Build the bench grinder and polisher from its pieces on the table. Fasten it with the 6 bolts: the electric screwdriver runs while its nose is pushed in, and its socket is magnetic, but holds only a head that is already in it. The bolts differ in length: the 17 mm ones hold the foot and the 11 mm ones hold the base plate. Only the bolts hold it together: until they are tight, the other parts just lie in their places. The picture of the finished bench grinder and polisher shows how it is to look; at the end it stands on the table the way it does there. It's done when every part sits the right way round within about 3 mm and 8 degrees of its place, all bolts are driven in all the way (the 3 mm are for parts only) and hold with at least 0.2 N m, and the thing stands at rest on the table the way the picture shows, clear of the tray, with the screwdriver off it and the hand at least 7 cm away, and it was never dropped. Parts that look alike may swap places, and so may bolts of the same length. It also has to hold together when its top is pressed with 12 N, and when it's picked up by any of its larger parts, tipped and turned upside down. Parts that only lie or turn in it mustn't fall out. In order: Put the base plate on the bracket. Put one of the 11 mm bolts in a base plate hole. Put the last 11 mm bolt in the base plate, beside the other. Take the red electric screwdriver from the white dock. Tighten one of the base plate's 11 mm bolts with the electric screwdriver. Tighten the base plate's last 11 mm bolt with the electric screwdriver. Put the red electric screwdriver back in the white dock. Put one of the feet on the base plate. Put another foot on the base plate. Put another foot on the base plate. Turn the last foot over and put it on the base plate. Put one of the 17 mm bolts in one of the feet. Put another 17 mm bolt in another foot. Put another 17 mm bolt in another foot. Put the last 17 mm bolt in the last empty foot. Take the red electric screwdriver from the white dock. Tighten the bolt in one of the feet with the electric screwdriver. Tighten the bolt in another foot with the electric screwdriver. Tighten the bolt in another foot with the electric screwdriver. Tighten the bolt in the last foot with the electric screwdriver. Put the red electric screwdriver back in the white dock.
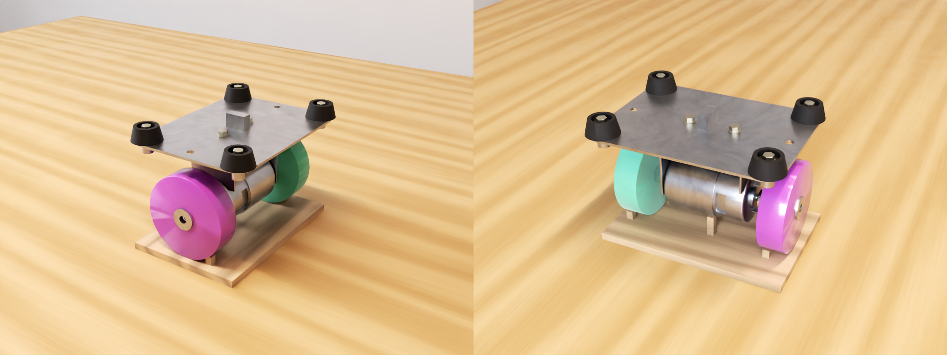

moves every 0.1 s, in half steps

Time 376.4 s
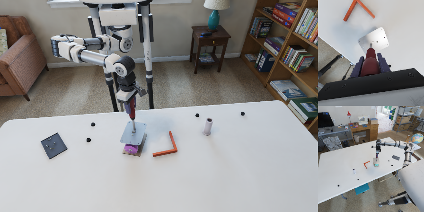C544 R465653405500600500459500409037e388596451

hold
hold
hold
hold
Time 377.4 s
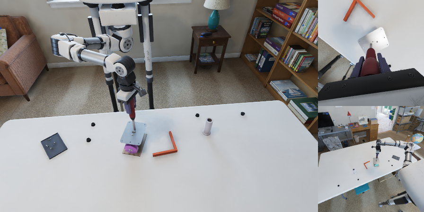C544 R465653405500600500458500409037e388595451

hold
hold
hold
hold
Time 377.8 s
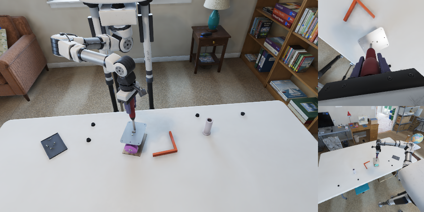C544 R465653405500600500458500409037e388595451

hold
R500506500
R500502500
R500498500
R500496500
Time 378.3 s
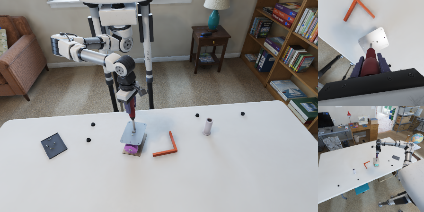C544 R465653405500600500458500409037e388595452

R500494500
R500490500
R500486500
R500484500
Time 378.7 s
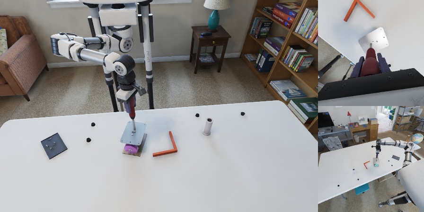C544 R465651405500600500458500409037e388594452

hold
hold
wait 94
R500496500
hold
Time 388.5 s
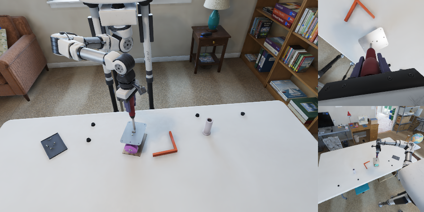C544 R465651405500600500458500409037e388594452

R498494500500500498500
R494492500498500496500
R490490497494500494500
R482490495491500491500
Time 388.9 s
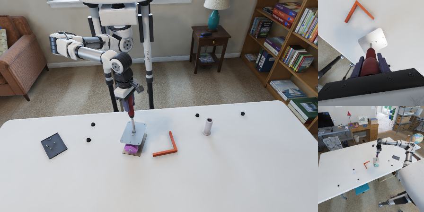C544 R464650404503600498459500409037e386594453

R474492492487500487500
R472498492487500485500
R476502492489500487500
R482504493491500491500
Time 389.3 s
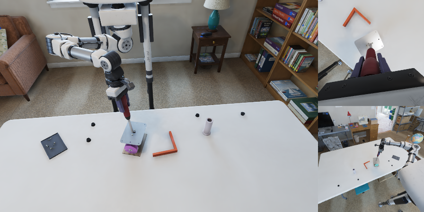C544 R459649403513599489458495409037e377598460

R490504495494500494500
R496504498
R498502498498500500500
R500502500
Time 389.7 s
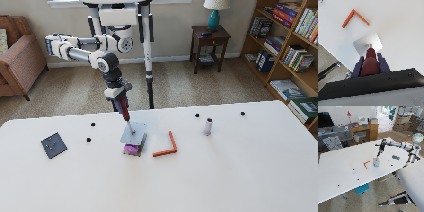C544 R457651402515598486458494409037e375600462

hold
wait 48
R500498498
hold
hold
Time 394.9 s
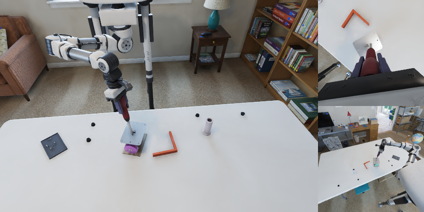C544 R458651402515598486458493409037e375600462

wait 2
R500500500
hold
R500500500
R500500500
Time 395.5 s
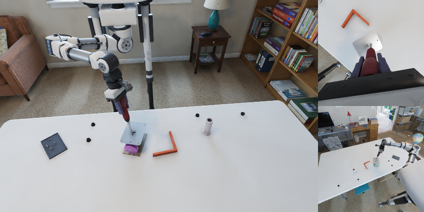C544 R458651402515598486458493409037e375600462

R500502500
R500502500
R500504500
hold
R500506500
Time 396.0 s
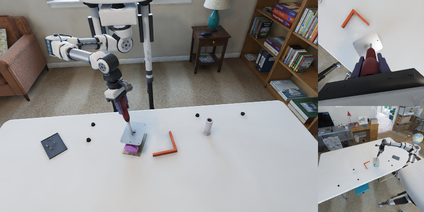C544 R458652402515598486458493409037e375600462

R502508498
R502508498
hold
hold
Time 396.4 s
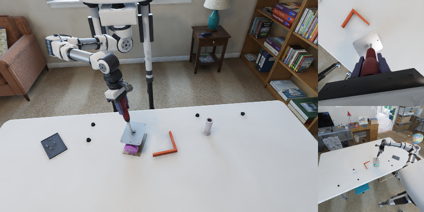C544 R458652402515598486458494409037e375600462

R500506498
hold
hold
hold
R500500500
hold
R500500500
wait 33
R502500498
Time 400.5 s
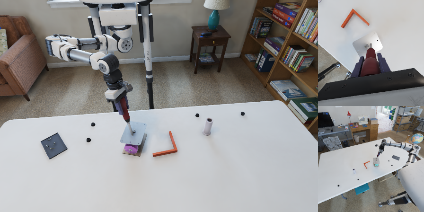C544 R458652402515598486458493409037e375600462

R506498494504500504500
R511498489508500507500
R515496487509500511500
R517496485511500513500
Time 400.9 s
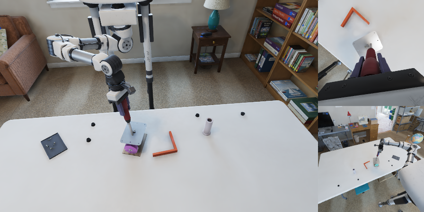C544 R460652400510599491458496409037e380598457

R519496483513502513500
R517496485511502511500
R511498491507500509500
R506498494504500504500
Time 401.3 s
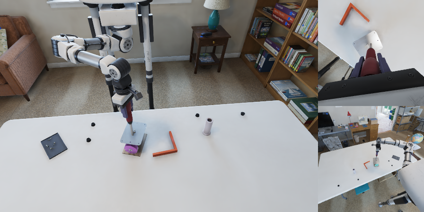C544 R463651396501600499458500409037e389596450

R504498498502500502500
hold
R500498500
hold
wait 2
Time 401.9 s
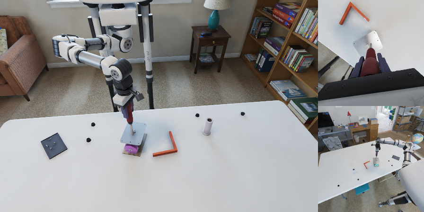C544 R463651396500600500458500409037e390595449

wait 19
R500502500
R500506500
R500510500
hold
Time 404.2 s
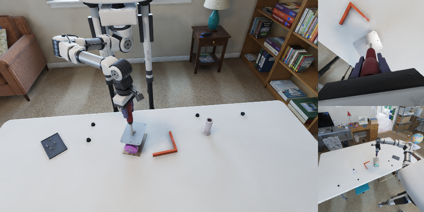C544 R463652396500600500458500409037e390596449

hold
R500506500
R500508500
hold
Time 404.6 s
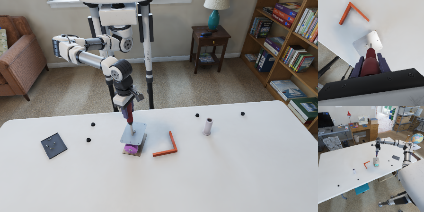C544 R463652396500600500458500409037e390596449

R500508500
hold
hold
R500508500502500500500
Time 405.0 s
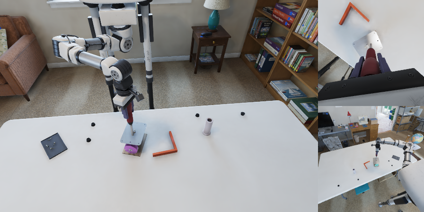C544 R464652396501600500458500409037e390596449

hold
hold
R500508500
hold
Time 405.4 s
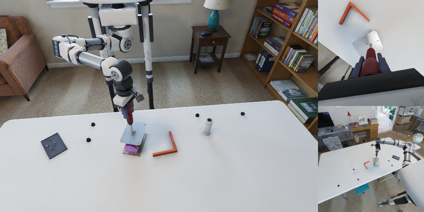C544 R463652396500600500458500409037e390596449

hold
hold
Re498498504
hold
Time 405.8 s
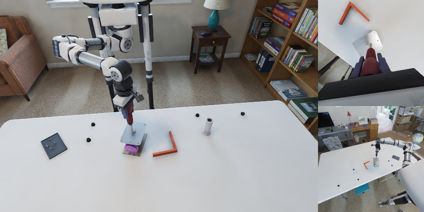C544 R463653396500600500458500409037e390596449

hold
hold
hold
hold
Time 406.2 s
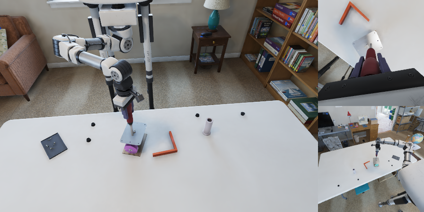C544 R463653396500600500458500409037e390595450

hold
hold
hold
hold
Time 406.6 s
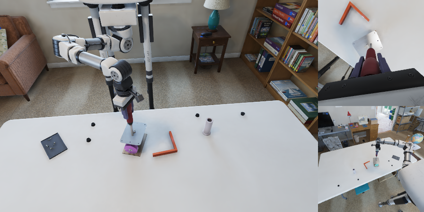C544 R463653396501600500458500409037e390595450

hold
R500506500
hold
R500508500
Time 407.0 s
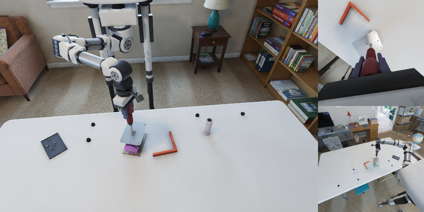C544 R463653396500600500458500409037e390595450

hold
hold
hold
R500508500
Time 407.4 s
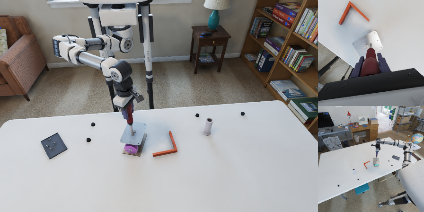C544 R463653396501600500458500409037e390596449

hold
hold
hold
hold
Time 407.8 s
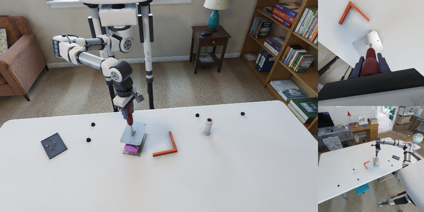C544 R463653396500600500458500409037e390596449

hold
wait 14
R502502500
R502500500
R502496500
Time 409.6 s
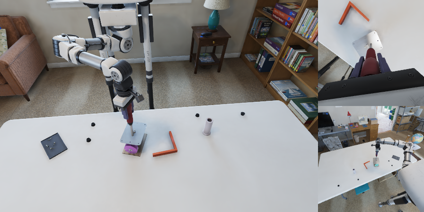C544 R463653396500600500458500409037e390595449

R500492500
R500488500
R500484500
R502486502
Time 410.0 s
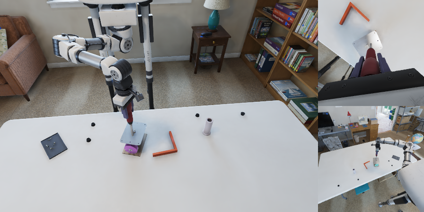C544 R464651396501600500458501409037e391595450

R500492502
hold
hold
R500498500
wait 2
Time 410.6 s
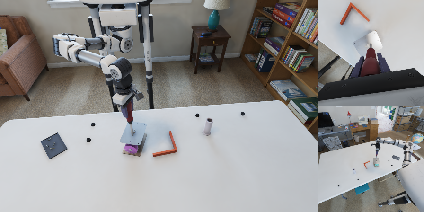C544 R464650396501600500458501409037e391594450

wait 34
R500496500
R500494500
R504490502
R510484503
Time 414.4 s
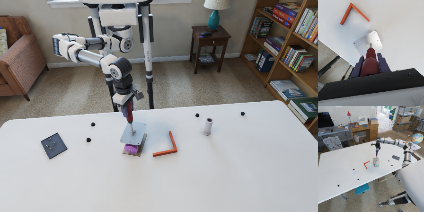C544 R464650396501600500458501409037e391594450

R526482506
R543482509
R563484514
R579488517
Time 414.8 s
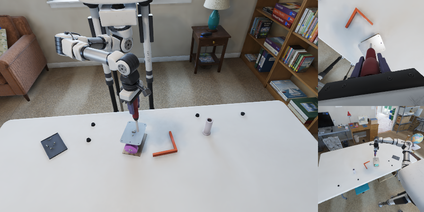C544 R471647398501600500458501409037e396592447

R591492520
R597496521
R599498523
R599498523
